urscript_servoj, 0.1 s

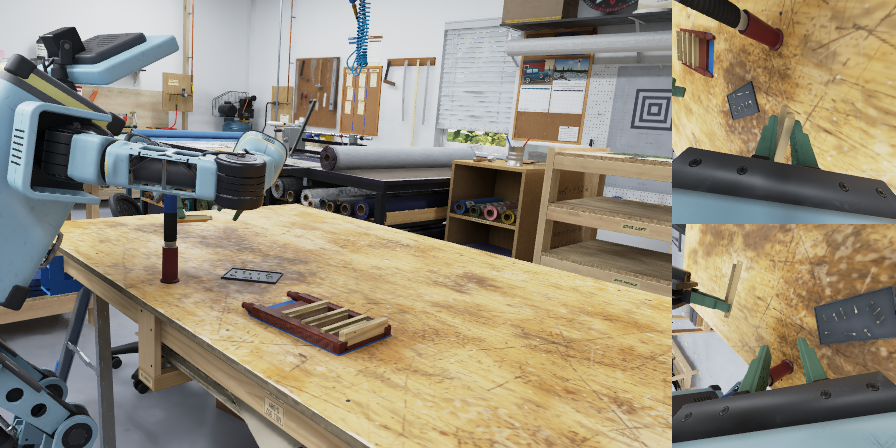R joints 112 53 -77 108 -70 69 14, 491 -148 181, -2 59 -81, 60 -64 -48, 36. L joints 107 46 -82 116 96 -57 71, 457 67 130, 0 -61 -80, -9 79 -60, 17. Torso joints 367. Base. Camera -291 -1409 447, 67 72 -19, 74 -67 6
servoj([1.9469, 0.9303, -1.3493, 1.8935, -1.2298, 1.1966, 0.2501]) # right
rq_move(171) # right
servoj([1.8750, 0.8004, -1.4378, 2.0187, 1.6789, -1.0022, 1.2335]) # left
rq_move(214) # left
set_torso([0.367])
set_base([0.000, 0.000, 0.0000])

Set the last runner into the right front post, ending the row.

servoj([1.9742, 0.8516, -1.3792, 1.8834, -1.2066, 1.1027, 0.6314]) # right
servoj([1.8392, 0.7713, -1.4143, 2.0333, 1.6628, -0.9275, 1.2014]) # left
rq_move(254) # left
set_torso([0.368])
